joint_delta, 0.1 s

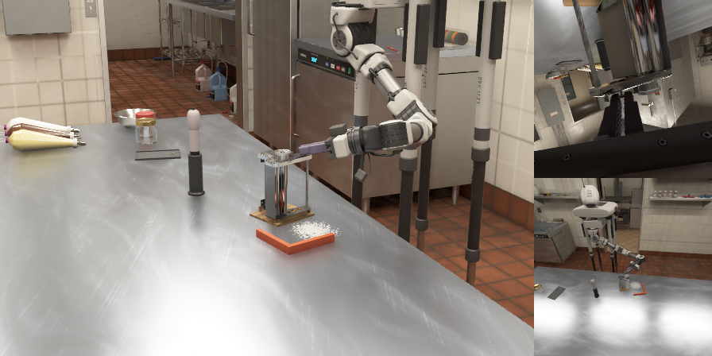R joints -107 54 64 75 57 90 78, 581 421 178, 72 -65 -25, 67 74 0, 6. Torso joints 668. Base. Camera 1280 1997 648, -34 -89 -30, -93 36 -1

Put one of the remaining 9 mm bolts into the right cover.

R500498501497501501503494
